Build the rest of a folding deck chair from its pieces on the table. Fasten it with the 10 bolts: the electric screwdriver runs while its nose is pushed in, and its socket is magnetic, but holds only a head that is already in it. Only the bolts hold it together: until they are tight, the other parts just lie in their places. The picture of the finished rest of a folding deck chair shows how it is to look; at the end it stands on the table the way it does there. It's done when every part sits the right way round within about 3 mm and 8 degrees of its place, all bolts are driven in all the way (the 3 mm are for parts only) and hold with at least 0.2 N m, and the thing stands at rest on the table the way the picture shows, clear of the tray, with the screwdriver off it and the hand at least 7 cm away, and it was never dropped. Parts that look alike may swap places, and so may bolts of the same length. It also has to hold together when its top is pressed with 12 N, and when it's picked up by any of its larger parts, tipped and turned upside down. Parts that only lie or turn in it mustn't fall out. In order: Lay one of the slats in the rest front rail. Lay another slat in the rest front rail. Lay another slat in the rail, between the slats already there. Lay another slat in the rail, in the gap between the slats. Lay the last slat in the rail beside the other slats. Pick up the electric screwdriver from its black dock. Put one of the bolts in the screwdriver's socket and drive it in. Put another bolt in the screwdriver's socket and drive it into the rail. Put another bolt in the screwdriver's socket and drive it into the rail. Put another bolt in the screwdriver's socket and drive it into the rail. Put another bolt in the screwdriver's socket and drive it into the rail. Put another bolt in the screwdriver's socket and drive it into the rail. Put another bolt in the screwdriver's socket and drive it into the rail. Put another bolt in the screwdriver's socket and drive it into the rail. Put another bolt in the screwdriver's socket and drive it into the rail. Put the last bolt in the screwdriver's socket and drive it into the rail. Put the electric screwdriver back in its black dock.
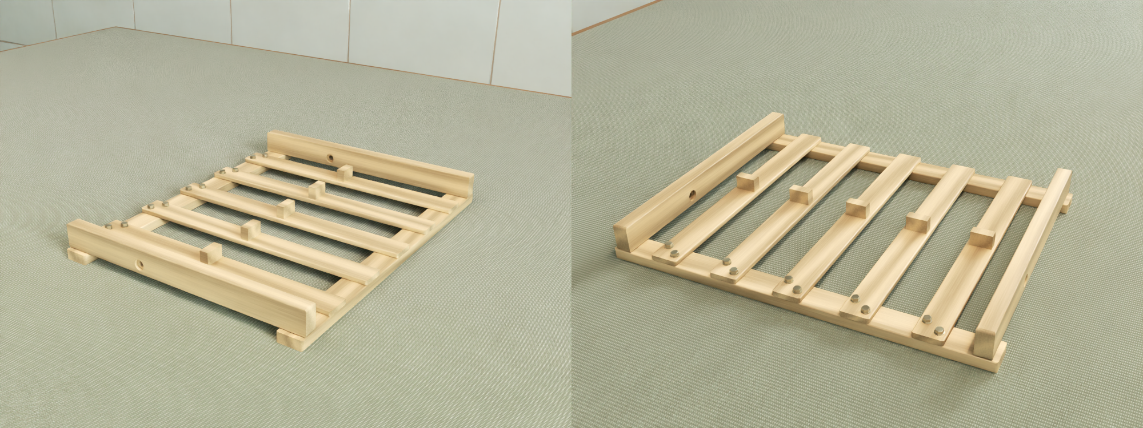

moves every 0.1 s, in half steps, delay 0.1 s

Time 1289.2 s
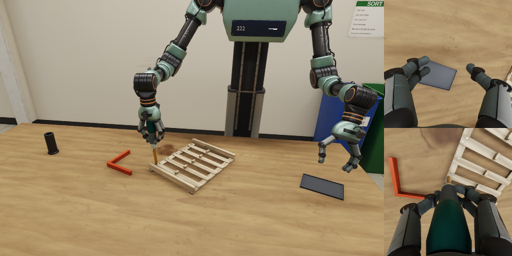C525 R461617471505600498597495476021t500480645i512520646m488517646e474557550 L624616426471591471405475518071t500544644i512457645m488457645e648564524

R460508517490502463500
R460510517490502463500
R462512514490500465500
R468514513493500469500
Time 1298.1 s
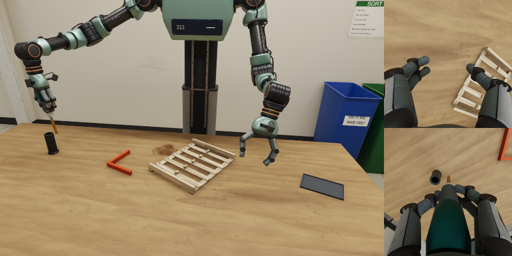C525 R346594496509600496586490450021t500480645i512520646m488517646e377524569 L557615434471591471405475518071t500544644i512457645m488457645e582564532

R474492512504508512500
R489500508
hold
hold
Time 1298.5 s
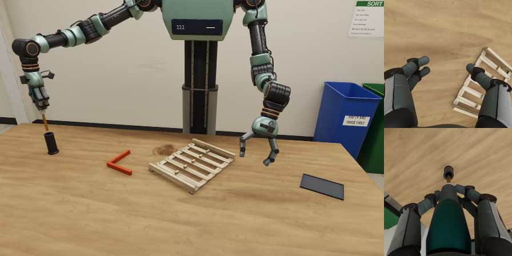C525 R337592499498600499583502444021t500480645i512520646m488517646e377523569 L557615434471591471405475518071t500544644i512457645m488457645e582564532

hold
hold
hold
hold
hold
hold
hold
hold
R503496504
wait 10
R504498501
R504506501
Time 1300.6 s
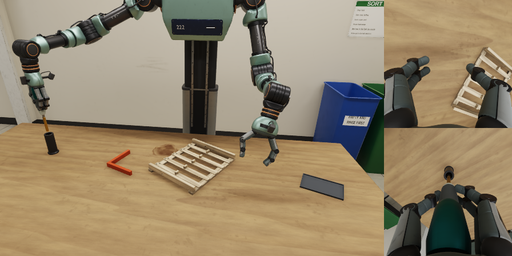C525 R337593499498600499583502444021t500480645i512520646m488517646e377523569 L557615434471591471405475518071t500544644i512457645m488457645e582564532

R504518501
R505530503
R503544504
R503554504
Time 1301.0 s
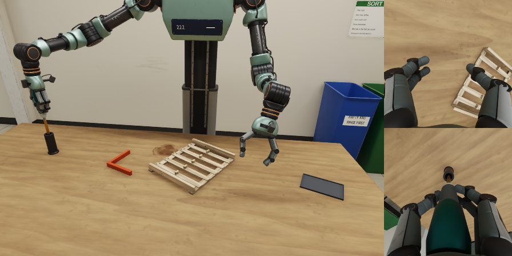C525 R337596499498600499583502444021t500480645i512520646m488517646e378526568 L557615434471591471405475518071t500544644i512457645m488457645e582564532

R503562504
R502562502
R504554501
R504544501
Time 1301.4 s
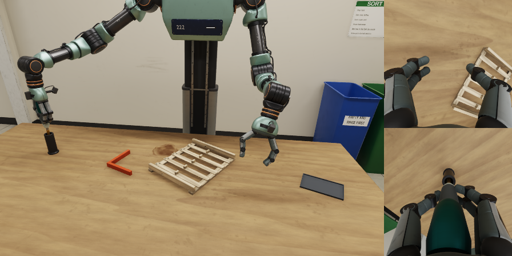C525 R337610499498600500583501444021t500480645i512520646m488517646e383534564 L557615434471591471405475518071t500544644i512457645m488457645e582564532

R502530502
R502520502
R502510502
R502504502
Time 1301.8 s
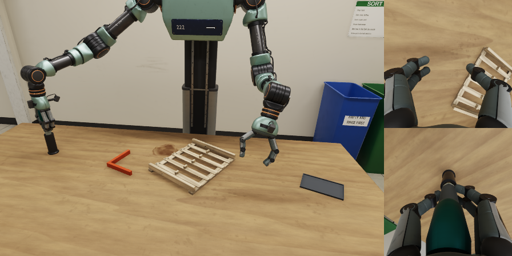C525 R337618499498600499583502444021t500480645i512520646m488517646e387538560 L557615434471591471405475518071t500544644i512457645m488457645e582564532

hold
hold
hold
hold
hold
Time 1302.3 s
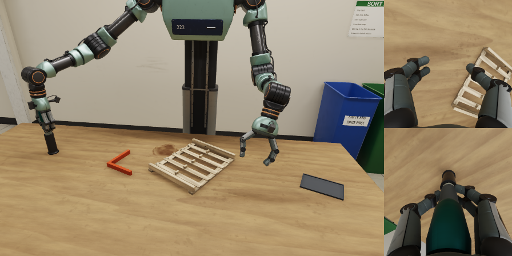C525 R338619499497600500583502444021t500480645i512520646m488517646e387538560 L557615434471591471405475518071t500544644i512457645m488457645e582564532

R502500502t500518493i500486495m500489496
Rt500506498i500495499m500496499
Rt500499500i500501500m500501500
Rt500498500i500502500m500502500
Rt500497500i500503500m500503500
Rt500497500i500504500m500504500
Rt500491500i500509500m500511501
Ri500507500
Rt500495500i500504500
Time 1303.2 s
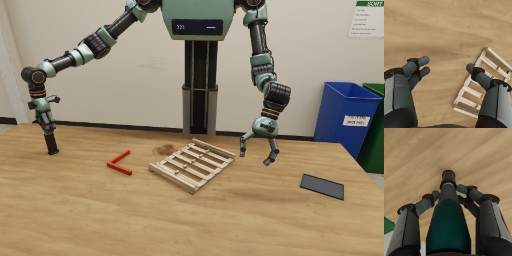C525 R338619499498600499583502444030t500476646i512524646m488521646e387538559 L557616434471591471405475518071t500544644i512457645m488457645e582564532

hold
hold
hold
Rt500496500i500504500m500504500
R503498504t500490500i500510500m500510500
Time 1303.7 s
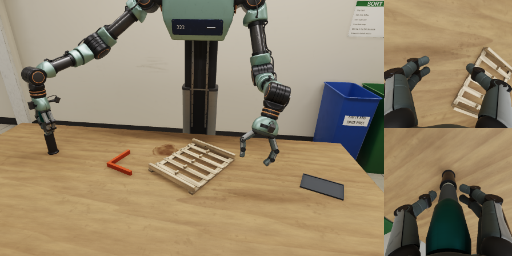C525 R338619499498600499583502444044t500469646i512530647m488530647e387538559 L557615434471591471405475518071t500544644i512457645m488457645e582564532

R501494504
R501488504m500507500
R500480502i500503500
R502462502
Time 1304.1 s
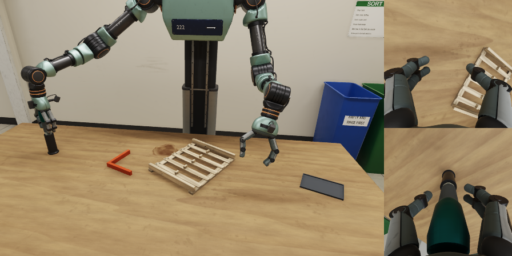C525 R338618499498600499583502444062t500460646i512539647m488539647e387538560 L557616434471591471405475518071t500544644i512457645m488457645e582564532

R502444502
R503430504
R502418502
R502416502
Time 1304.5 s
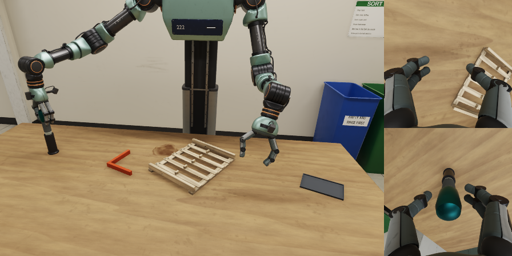C525 R338606499497600499583502444063t500459646i512540647m488540647e383533565 L557615434471591471405475518071t500544644i512457645m488457645e582564532

R503424504
R502440502
R502458502
R502478502
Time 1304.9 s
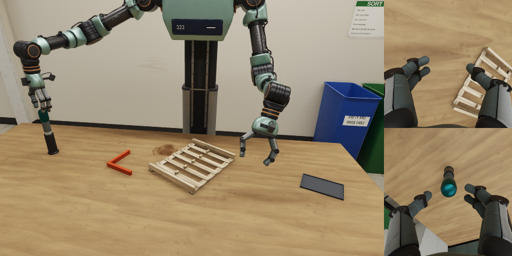C525 R338593499497600499583502444063t500459646i512540647m488540647e377524569 L557615434471591471405475518071t500544644i512457645m488457645e582564532

R503490504
hold
hold
R502498502
hold
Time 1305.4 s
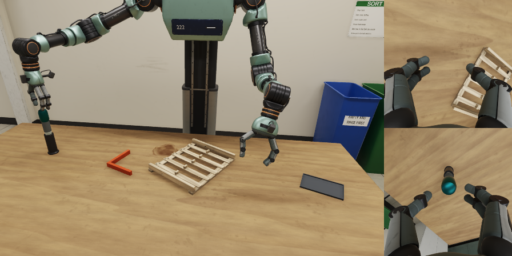C525 R338591499497600499583502444063t500459646i512540647m488540647e376522570 L557615434471591471405475518071t500544644i512457645m488457645e582564532

hold
hold
hold
hold
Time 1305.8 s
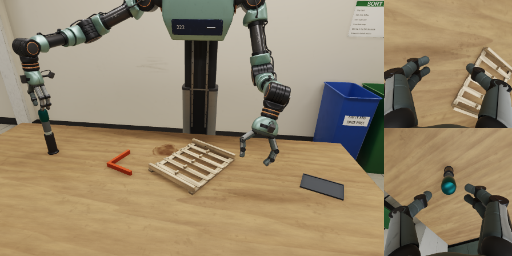C525 R338591499498600499583502444063t500459646i512540647m488540647e376522570 L557615434471591471405475518071t500544644i512457645m488457645e582564532

hold
hold
hold
hold
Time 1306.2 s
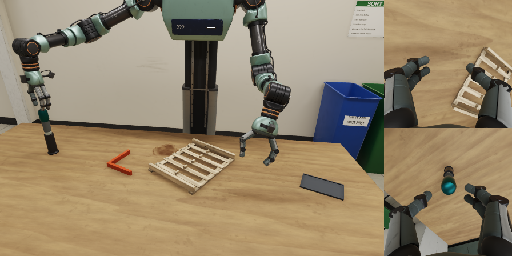C525 R338591499498600499583502444063t500459646i512540647m488540647e376522570 L557615434471591471405475518071t500544644i512457645m488457645e582564532

done
